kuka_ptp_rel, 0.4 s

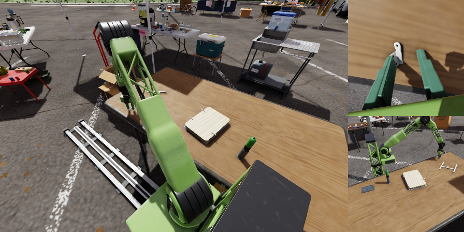R joints 13 53 97 1 30 39, 889 -192 11, 0 0 -100, -79 -61 0, 36. Torso joints 626. Base. Camera -2 138 790, 51 -49 -71, -70 -72 0

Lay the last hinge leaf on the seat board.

PTP_REL {A1 -0.23, A2 0.44, A3 -0.48, A4 0.00, A5 0.03, A6 0.24}
